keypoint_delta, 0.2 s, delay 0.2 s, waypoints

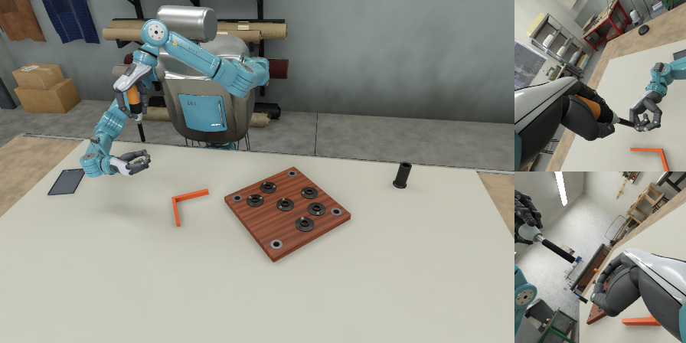R -364 595 832, 90 -16 41, 41 0 -91, 0, tips 19 40 106, 19 54 107, 6 45 64. L -364 429 813, 3 99 -10, 69 6 72, 20, tips 15 -23 125, 24 -60 126, 6 -55 126. Base. Camera 1550, -2 63 78, 100 3 0

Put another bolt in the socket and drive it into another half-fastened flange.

R500499501499501503503501495t500503499i500498499m500500500 L502525499486499491509501513t501487497i498510497m500501500 B500500500
